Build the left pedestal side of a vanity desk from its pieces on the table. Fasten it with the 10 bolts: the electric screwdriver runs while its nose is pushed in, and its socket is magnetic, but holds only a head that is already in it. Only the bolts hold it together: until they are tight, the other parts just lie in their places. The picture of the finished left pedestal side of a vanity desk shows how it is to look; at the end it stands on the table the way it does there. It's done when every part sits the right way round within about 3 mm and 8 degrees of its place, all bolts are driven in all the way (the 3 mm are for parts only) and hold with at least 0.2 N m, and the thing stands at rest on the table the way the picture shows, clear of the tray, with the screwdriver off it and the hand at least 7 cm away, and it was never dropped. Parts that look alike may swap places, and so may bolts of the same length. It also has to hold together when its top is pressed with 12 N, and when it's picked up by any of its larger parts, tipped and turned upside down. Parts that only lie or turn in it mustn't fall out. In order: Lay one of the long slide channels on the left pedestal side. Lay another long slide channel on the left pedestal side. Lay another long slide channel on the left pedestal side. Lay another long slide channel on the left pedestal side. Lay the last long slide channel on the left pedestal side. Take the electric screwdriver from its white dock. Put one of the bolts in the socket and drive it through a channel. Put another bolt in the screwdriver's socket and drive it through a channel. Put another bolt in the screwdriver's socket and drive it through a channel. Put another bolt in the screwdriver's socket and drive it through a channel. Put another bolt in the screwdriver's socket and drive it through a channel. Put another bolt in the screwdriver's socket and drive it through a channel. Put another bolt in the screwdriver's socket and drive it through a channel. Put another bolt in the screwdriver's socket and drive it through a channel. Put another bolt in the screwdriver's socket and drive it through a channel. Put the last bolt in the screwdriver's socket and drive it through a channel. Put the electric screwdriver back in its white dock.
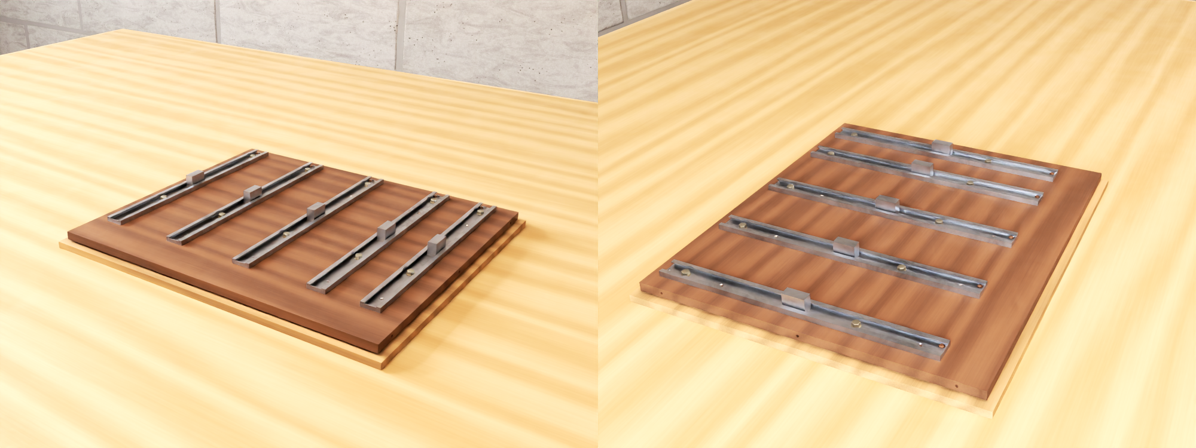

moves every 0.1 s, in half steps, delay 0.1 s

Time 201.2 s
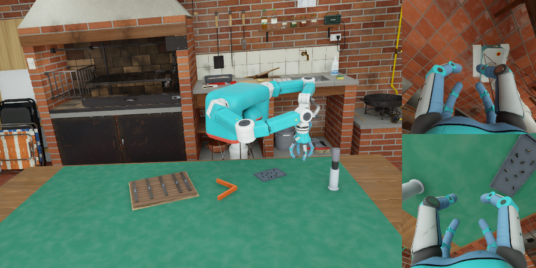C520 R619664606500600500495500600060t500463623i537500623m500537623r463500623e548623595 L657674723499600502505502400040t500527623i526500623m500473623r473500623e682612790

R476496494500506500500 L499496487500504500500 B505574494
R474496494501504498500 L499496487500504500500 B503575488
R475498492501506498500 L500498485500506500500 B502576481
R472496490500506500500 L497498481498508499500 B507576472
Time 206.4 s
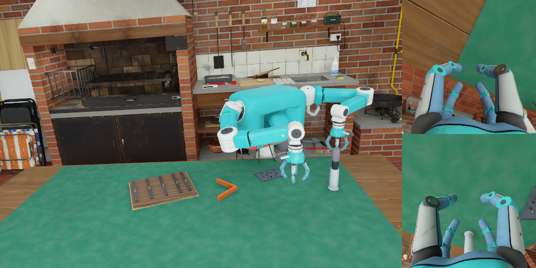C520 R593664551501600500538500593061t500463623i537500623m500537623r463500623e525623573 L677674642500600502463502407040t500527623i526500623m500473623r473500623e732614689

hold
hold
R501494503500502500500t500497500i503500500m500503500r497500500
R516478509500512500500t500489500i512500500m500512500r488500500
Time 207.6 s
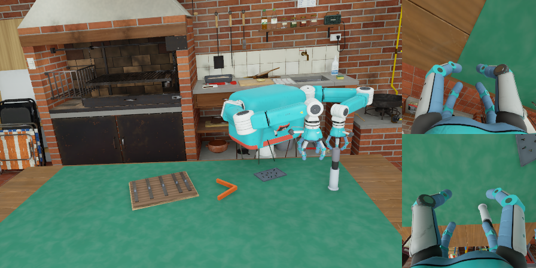C520 R615641561500600500581500558083t500452623i548500623m500548623r452500623e545603573 L677674642500600502463502407040t500527623i526500623m500473623r473500623e731614689

R594478539498516499500
R595496542500508500500
R592498538
R569500531
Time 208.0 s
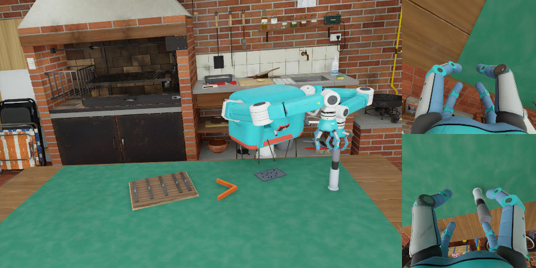C520 R635636569500600500589500545083t500452623i548500623m500548623r452500623e565597579 L677674642500600502463502407040t500527623i526500623m500473623r473500623e731614689

R547500522
R522500509
R507498503
hold
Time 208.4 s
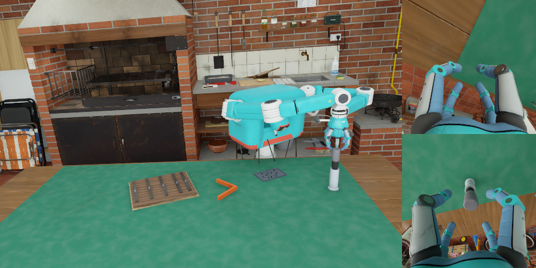C520 R646637573500600500590500544083t500452623i548500623m500548623r452500623e576597585 L677674642500600502463502407040t500527623i526500623m500473623r473500623e731614689

hold
hold
hold
hold
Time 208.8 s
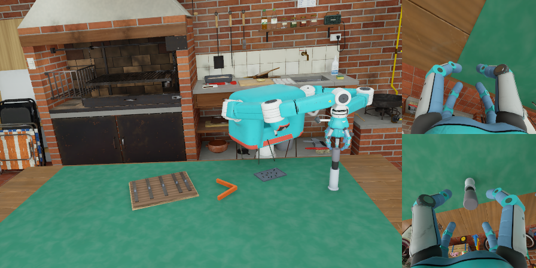C520 R646637573500600500590500545083t500452623i548500623m500548623r452500623e576597585 L677674642500600502463502407040t500527623i526500623m500473623r473500623e731614689

hold
hold
hold
hold
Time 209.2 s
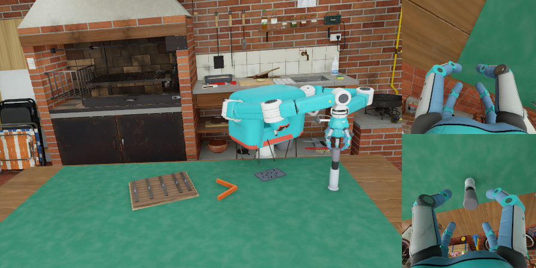C520 R646637573500600500590500545083t500452623i548500623m500548623r452500623e576597585 L677674642500600502463502407040t500527623i526500623m500473623r473500623e731614689

hold
hold
hold
hold
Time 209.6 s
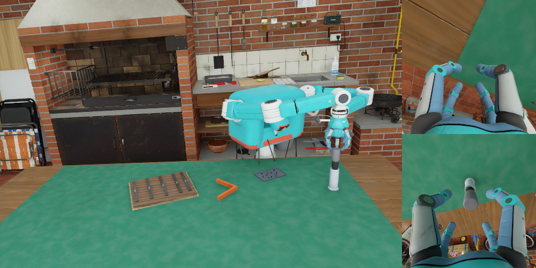C520 R646637573500600500590500545083t500452623i548500623m500548623r452500623e576597585 L677674642500600502463502407040t500527623i526500623m500473623r473500623e731614689

hold
hold
hold
hold
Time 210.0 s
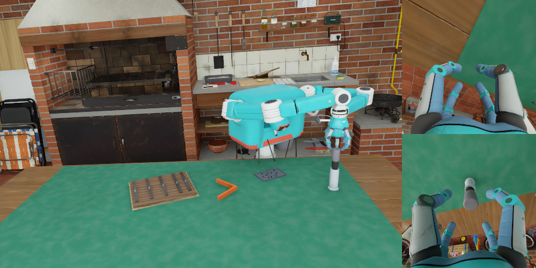C520 R646637573500600500590500545083t500452623i548500623m500548623r452500623e576597585 L677674642500600502463502407040t500527623i526500623m500473623r473500623e731614689

hold
hold
hold
hold
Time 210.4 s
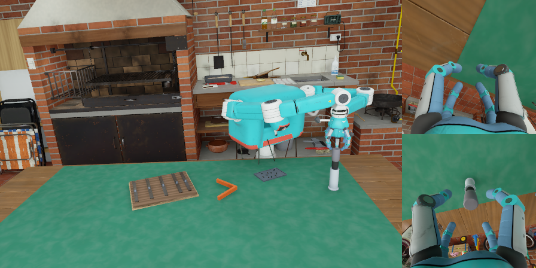C520 R646637573500600500590500545083t500452623i548500623m500548623r452500623e576597585 L677674642500600502463502407040t500527623i526500623m500473623r473500623e731614689

hold
hold
hold
hold
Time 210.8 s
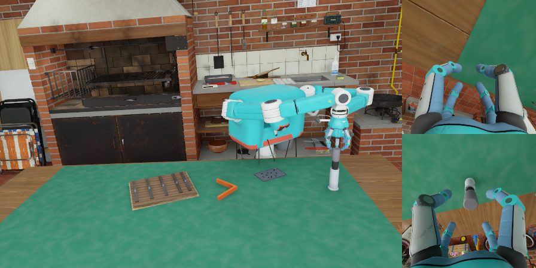C520 R646637573500600500590500545083t500452623i548500623m500548623r452500623e576597585 L677674642500600502463502407040t500527623i526500623m500473623r473500623e731614689

hold
hold
Rt500501500i498500500m500498500r502500500
R500506504t500503500i495500500m500495500r505500500
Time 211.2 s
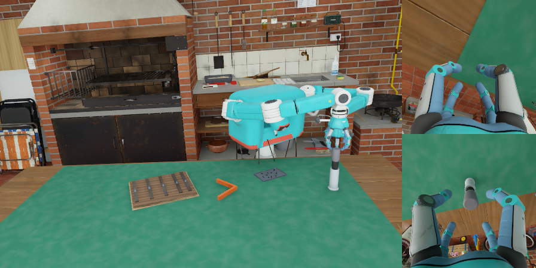C520 R646637573500600500590500545083t500452623i548500623m500548623r452500623e576597585 L677674642500600502463502407040t500527623i526500623m500473623r473500623e731614689

R501522507t500511498i483500498m500483498r517500498
R502542505t500518497i474500495m500474495r526500495
R502556501t500525494i467500490m500467490r533500490e496526494
R501562503t500497501i507500501m500507501r493500501
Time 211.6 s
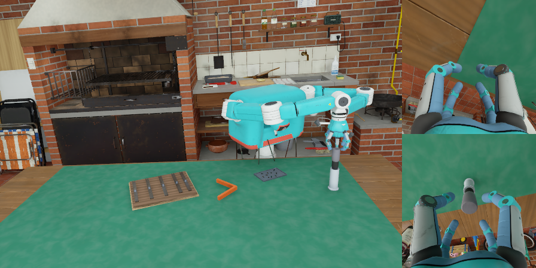C520 R647642574500600500590500545060t500462622i535500622m500535622r465500622e576600585 L677674642500600502463502407040t500527623i526500623m500473623r473500623e732614689

R496564505t500495502i511500504m500511504r489500504
R494564504t500489503i519500505m500519505r482500505
R497552503i507500502m500507502r493500502
R498534504
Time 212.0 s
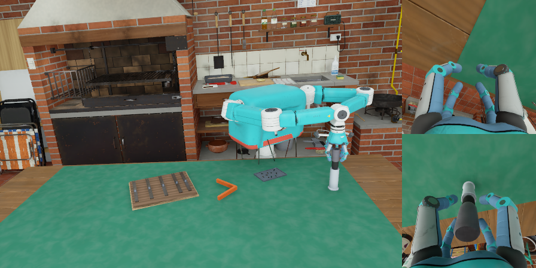C520 R646656574500600500590500545058t500464623i535500623m500535623r465500623e575607583 L677674642500600502463502407040t500527623i526500623m500473623r473500623e732614689

R499518502
R500506500i499500500
hold
R499498502
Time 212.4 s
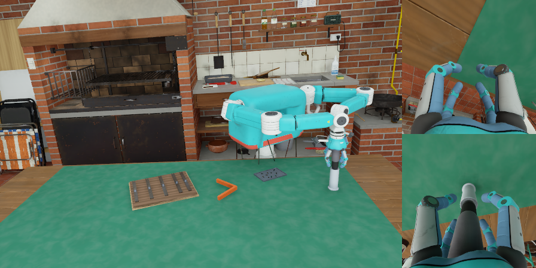C520 R646662574500600500590500545063t500462623i538500624m500538623r462500623e574610583 L677674642500600502463502407040t500527623i526500623m500473623r473500623e731614689

hold
hold
hold
Rt500504501i494500500m500495500r505500500
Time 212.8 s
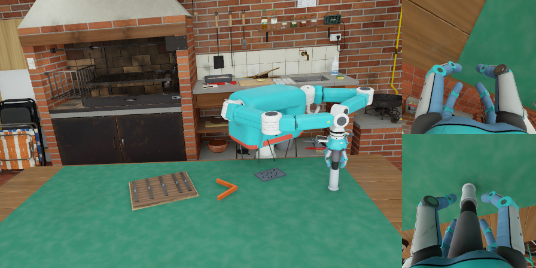C520 R646662574500600500590500545063t500462623i538500624m500538623r462500623e574611583 L677674642500600502463502407040t500527623i526500623m500473623r473500623e731614689

hold
Rt500505500i494500500m500495500r506500500
Rt500506500i494500500m500495500r506500500
Rt500506500i494500500m500495500r506500500
